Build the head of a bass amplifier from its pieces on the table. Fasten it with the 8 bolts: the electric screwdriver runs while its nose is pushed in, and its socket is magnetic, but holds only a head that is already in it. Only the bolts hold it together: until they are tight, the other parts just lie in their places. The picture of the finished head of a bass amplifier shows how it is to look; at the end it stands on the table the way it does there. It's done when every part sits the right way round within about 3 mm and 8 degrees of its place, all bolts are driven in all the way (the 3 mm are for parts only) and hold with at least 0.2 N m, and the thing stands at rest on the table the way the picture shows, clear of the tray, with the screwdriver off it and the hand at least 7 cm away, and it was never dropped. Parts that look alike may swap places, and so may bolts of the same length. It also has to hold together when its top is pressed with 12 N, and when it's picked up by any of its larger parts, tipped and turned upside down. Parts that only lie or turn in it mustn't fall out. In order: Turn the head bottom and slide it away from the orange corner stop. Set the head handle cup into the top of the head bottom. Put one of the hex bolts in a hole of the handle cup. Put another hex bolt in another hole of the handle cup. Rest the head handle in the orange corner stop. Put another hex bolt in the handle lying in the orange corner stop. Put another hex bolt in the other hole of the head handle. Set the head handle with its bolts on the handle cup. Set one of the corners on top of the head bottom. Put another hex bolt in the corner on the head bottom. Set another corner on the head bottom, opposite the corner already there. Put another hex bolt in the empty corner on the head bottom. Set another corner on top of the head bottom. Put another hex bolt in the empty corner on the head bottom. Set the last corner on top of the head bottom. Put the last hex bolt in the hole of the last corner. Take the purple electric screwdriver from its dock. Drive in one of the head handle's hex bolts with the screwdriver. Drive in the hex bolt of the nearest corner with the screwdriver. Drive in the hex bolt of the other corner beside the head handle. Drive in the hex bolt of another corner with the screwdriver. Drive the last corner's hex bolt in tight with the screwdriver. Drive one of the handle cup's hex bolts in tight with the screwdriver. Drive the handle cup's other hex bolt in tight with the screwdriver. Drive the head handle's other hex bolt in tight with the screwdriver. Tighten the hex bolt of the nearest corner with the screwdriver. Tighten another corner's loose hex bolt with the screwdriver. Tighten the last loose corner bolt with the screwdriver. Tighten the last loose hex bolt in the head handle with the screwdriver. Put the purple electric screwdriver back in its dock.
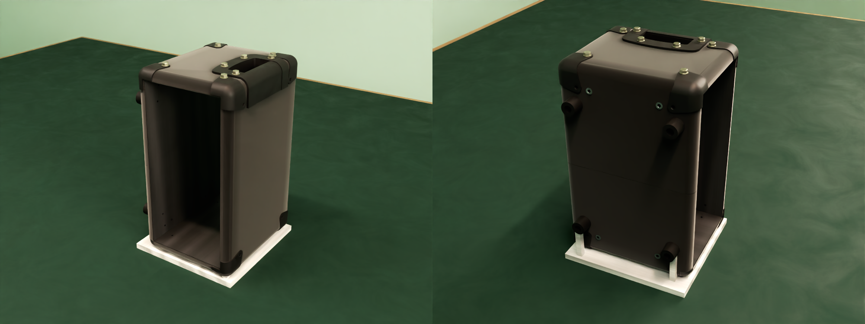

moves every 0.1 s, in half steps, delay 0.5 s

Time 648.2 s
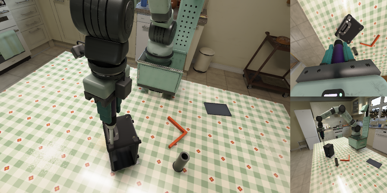C545 R487576308496600496541505591030e508498388

hold
hold
hold
hold
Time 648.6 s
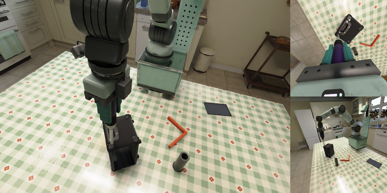C545 R487576308496600497541505591030e508498388

hold
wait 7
Re489508495
Re480506501
Re469508504
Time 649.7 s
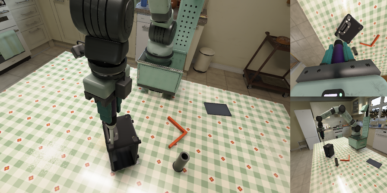C545 R487576309497600497542504591030e508498388

Re463512505
Re461514505
Re459516507
Re459518505
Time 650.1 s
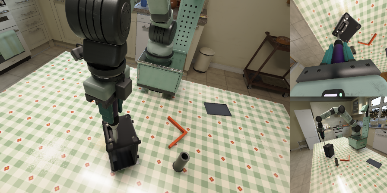C545 R488577309501600499541500591030e506499387

Re457520505
Re455524504
Re457526503
Re457528503
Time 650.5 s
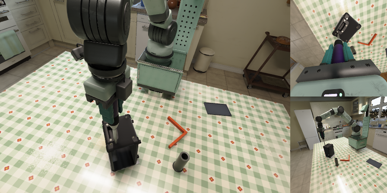C545 R488577309500600500541500591030e499501388

R498502502e460528501
R496490501
R492480501503500494500
R478482495504500484500
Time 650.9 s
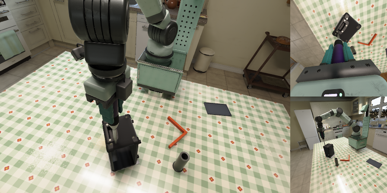C545 R488577309500600500541500591030e491504390

R465488491505498476500
R459494489504498470500
R455496488504500466500
R453500490504500466500
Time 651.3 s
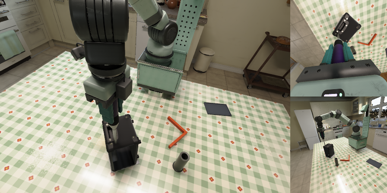C545 R488577309500600500541500591030e484508390

R453502492502500466500
R457502490502500468500
R465502491503500474500
R474502495502500482500
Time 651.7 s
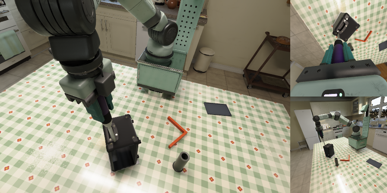C545 R482574307516599503540491591030e479516387

R484504498502500488500
hold
R498502500
R498498502
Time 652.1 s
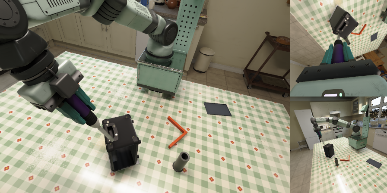C545 R472574305541591505536479591030e475532379

hold
R500498500
Re493496505
hold
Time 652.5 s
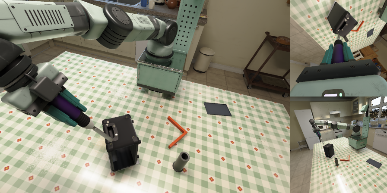C545 R468575305550587506534474591030e481544369

hold
hold
hold
hold
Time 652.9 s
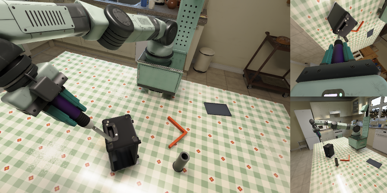C545 R468575305549587506534474591030e481544368

hold
hold
hold
hold
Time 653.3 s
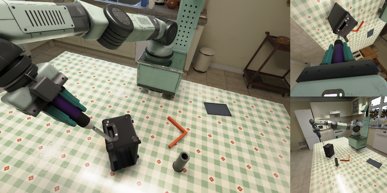C545 R468575305549587506534474591030e481544368

hold
hold
hold
hold
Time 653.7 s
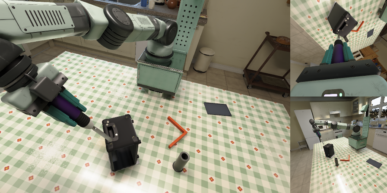C545 R468575305549587506534474591030e481544368

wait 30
R502498500
R506496499501500504500
R510494497503500508500
R513492494502500512500
R517492492502498514500
R515494494502500512500e494476515
R510494497501500508500
hold
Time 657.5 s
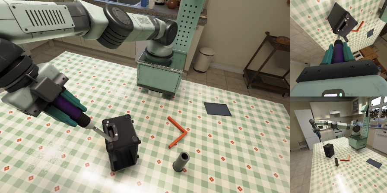C545 R468575305548587507534474590030e481543369

hold
R500498500
hold
hold
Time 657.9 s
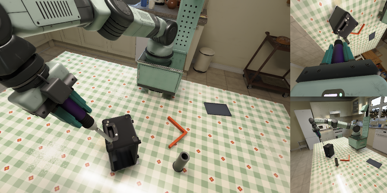C545 R472574303539591509536476590030e480537372

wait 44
R498506500
R494516499
R492524499
R494516499
R498506500
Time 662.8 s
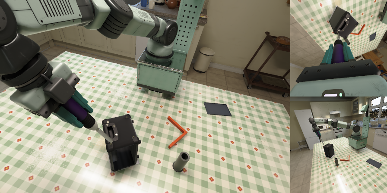C545 R472574303538592509536476590030e480537372

hold
hold
hold
hold
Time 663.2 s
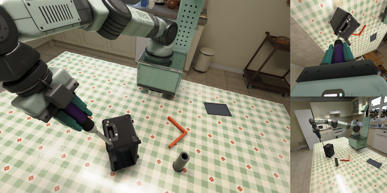C545 R471577303538592509536476590030e479538372

R500500500
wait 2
R502500500
R502502502
hold
R500500502
R502500502
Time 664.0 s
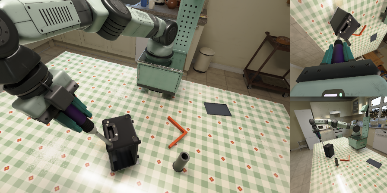C545 R471578303538592509536476590030e479538372

R509496505499500506500
R523492507496500518500
R533490508495500526500
R535492511495500526500
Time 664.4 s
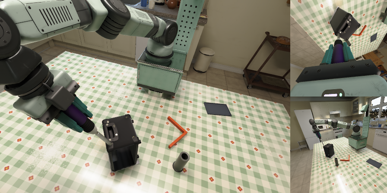C545 R471578303538592509536476590030e478538373

R535494511495500524500
R535496511495500526500
R535498509495500526500
R535498509495500524500
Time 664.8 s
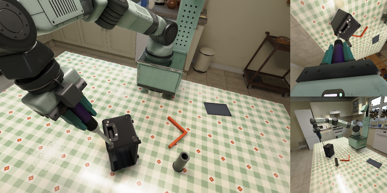C545 R474577304530595507538482591030e476532378

R527500508496500518500
hold
hold
hold
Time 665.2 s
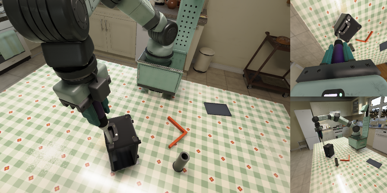C545 R482575306510599503541493591030e478518386

hold
Re563458496
hold
hold
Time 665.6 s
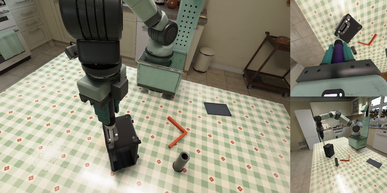C545 R486576307500600500541500591030e482511389

R498502500
R500506500
R500506500
R500506500
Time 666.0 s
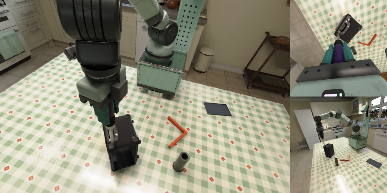C545 R486576307500600500541500591030e486508388

R500506500
R500508500
hold
R500508500
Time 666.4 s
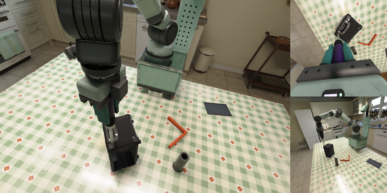C545 R486576307500600500541500591030e490506388

hold
hold
hold
hold
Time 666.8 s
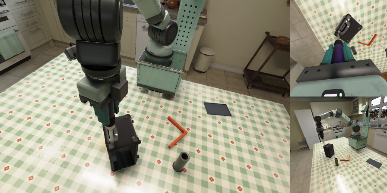C545 R486576307500600500541500591030e490506388

hold
hold
Re521490497
hold
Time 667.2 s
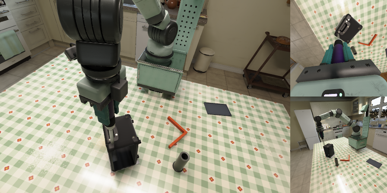C545 R486576307500600500541500591030e490506388

hold
hold
hold
hold
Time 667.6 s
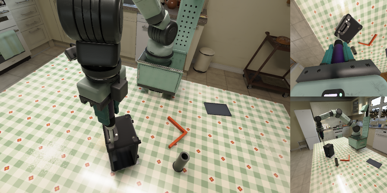C545 R486577307500600500541499591030e490506388

hold
hold
hold
hold
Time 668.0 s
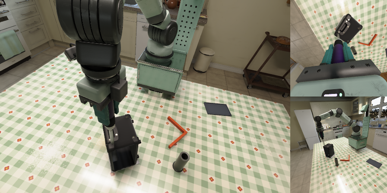C545 R486577307500600500541499591030e493505388

hold
hold
hold
hold
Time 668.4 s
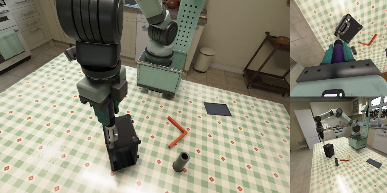C545 R486577307500600500541500591030e493505388

hold
hold
hold
hold
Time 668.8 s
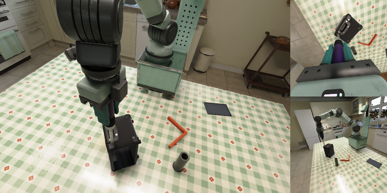C545 R486577307500600500541500591030e493505388

hold
hold
hold
hold
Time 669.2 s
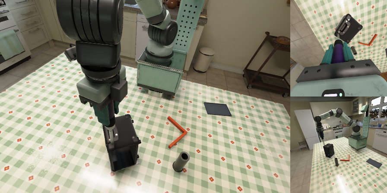C545 R486577307500600500541500591030e493505388

hold
hold
hold
hold
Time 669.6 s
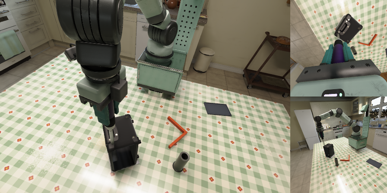C545 R486577307500600500541500591030e493505388

hold
hold
hold
hold
hold
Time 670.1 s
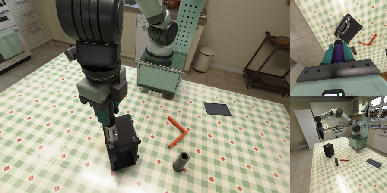C545 R486577307500600500541500591030e493505388

hold
hold
hold
hold
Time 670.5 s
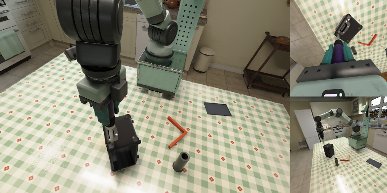C545 R486577307500600500541500591030e493505388

hold
hold
hold
hold
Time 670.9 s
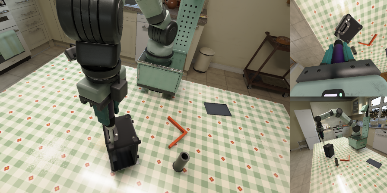C545 R486577307500600500541500591030e493505388

hold
hold
hold
hold
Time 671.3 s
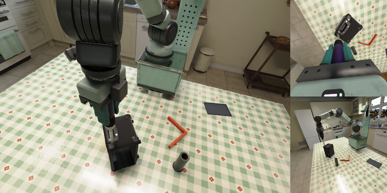C545 R486577307500600500541500591030e493505388

hold
hold
hold
hold
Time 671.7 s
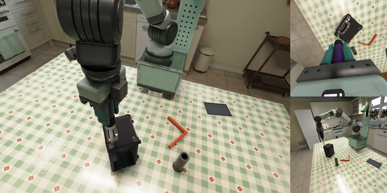C545 R486577307500600500541500591030e493505388

hold
hold
hold
hold
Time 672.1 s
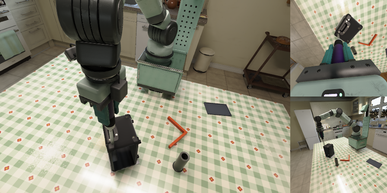C545 R486577307500600500541500591030e493505388

hold
hold
hold
hold
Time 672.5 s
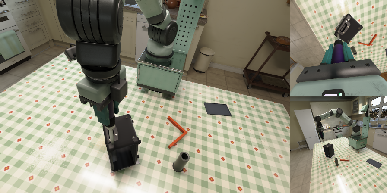C545 R486577307500600500541500591030e493505388

hold
hold
hold
hold
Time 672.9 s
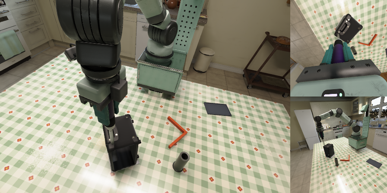C545 R486577307500600500541500591030e493505388

hold
hold
hold
hold
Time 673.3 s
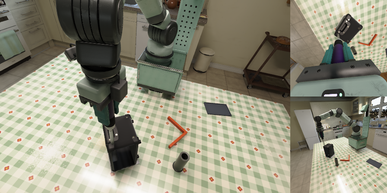C545 R486577307500600500541500591030e493505388

hold
hold
hold
hold
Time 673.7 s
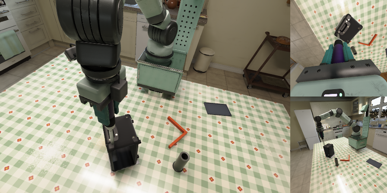C545 R486577307500600500541500591030e493505388

hold
hold
hold
hold
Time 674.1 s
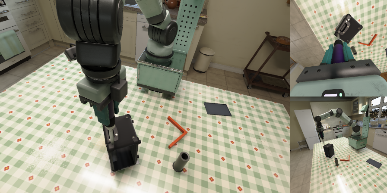C545 R486577307500600500541500591030e493505388

hold
hold
hold
hold
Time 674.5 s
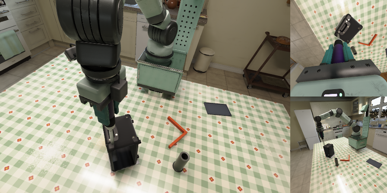C545 R486577307500600500541500591030e493505388

hold
R502500502
R506498499502500502500
R515500494507500511500
R524502487512500518500
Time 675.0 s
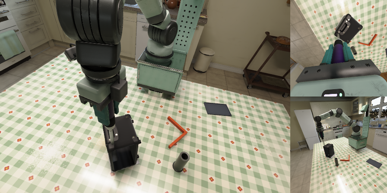C545 R486577307500600500541500591030e493505388

R528504483515500524500
R533508480519500527500
R535510478518500529500
R537512481518500529500
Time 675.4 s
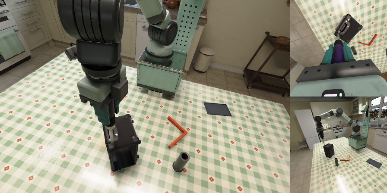C545 R486576307499600500541500591030e493505388

R533514480517500526500
R526514483515502522500
R518512488512502516500
R511508493507500509500
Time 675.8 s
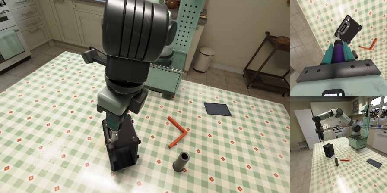C545 R492577304482598511541497591030e502508378

R504502499
R502496500
R500492500
R500484498
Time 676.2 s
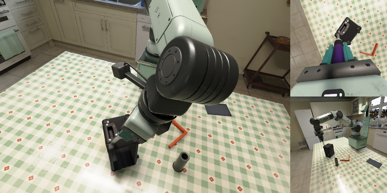C545 R499580299463590523542495590030e514518367

R500478498
R505478505498500502500
R514484514492498503500
R527492526484496502500
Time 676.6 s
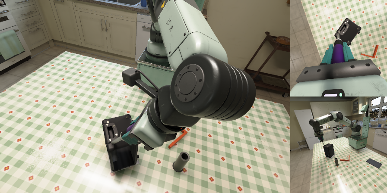C545 R501580299459588525543494590030e517520365

R539494539476494501500
R548496553470494500500
R555498559466492500500
R555500559466492500500
